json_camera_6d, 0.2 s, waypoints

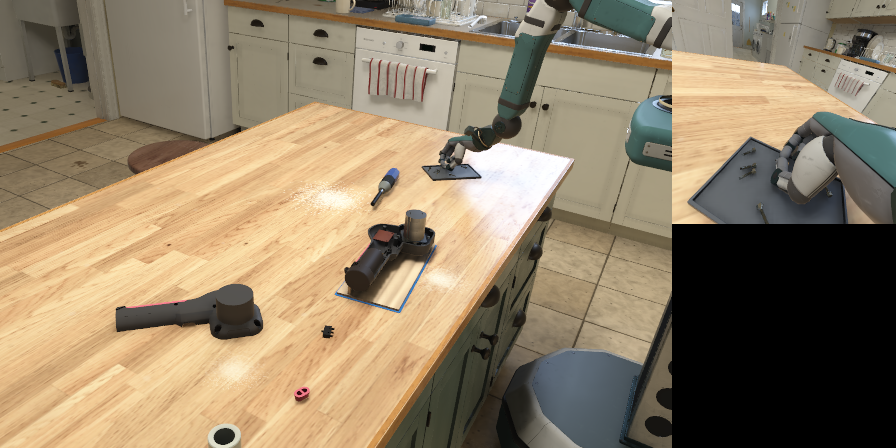R 314 -163 1709, -50 80 33, -24 -50 83, 0, tips 18 39 107, 19 53 107, 6 44 74. Base. Camera 653, 4 -88 -47
{"arm": {"position": [0.314, -0.163, 1.709], "rotation": [-0.829, -0.339, -0.444, -0.240, -0.501, 0.831], "gripper": 0.000, "thumb": [0.018, 0.039, 0.107], "index": [0.019, 0.053, 0.107], "middle": [0.006, 0.044, 0.074]}, "base": [0.000, 0.000, 0.000]}

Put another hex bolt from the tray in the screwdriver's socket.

{"arm": {"position": [0.314, -0.160, 1.709], "rotation": [-0.831, -0.336, -0.442, -0.244, -0.494, 0.834], "gripper": 0.001, "thumb": [0.018, 0.041, 0.105], "index": [0.019, 0.052, 0.106], "middle": [0.006, 0.044, 0.073]}, "base": [0.000, 0.000, 0.000]}
